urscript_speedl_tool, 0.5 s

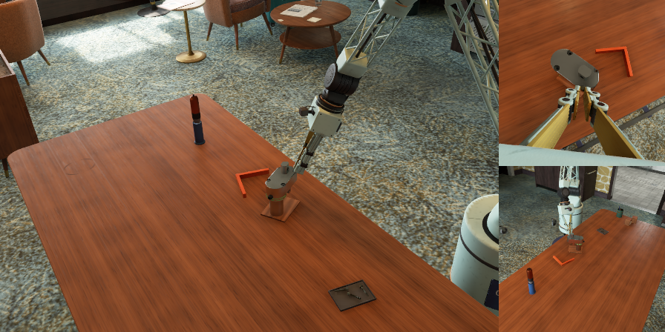R 115 1004 1438, -39 92 -3, 1 4 100, 10. Base. Camera 1161, -3 57 82, 100 6 0

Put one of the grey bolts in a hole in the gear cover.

speedl(in_tool([0.000, 0.000, 0.001, 0.00, 0.00, 0.00]), a=5)
rq_move(224)
set_base([0.000, 0.000, 0.000])
